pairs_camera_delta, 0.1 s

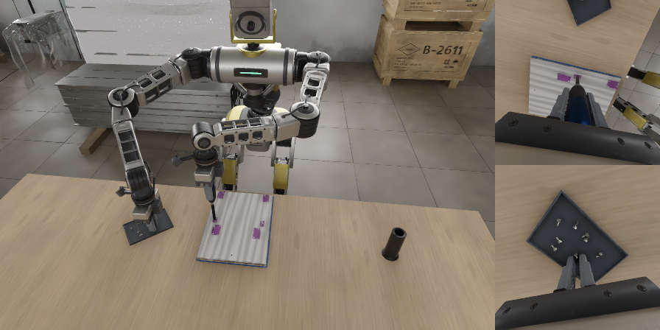R -314 202 1054, 2 78 63, 10 -63 77, 9. L -113 83 982, 3 77 64, 13 -63 76, 31. Base. Camera 1590, -3 -77 -63

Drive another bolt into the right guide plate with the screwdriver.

R: position x=+0 y=+2 z=+2 rotation rx=+0.2 ry=-0.1 rz=+0.0 grip=+1 | L: position x=+0 y=+5 z=+4 rotation rx=-0.2 ry=+0.0 rz=+0.0 grip=-30 | base forward=+0 left=+0 turn_left=+0.0
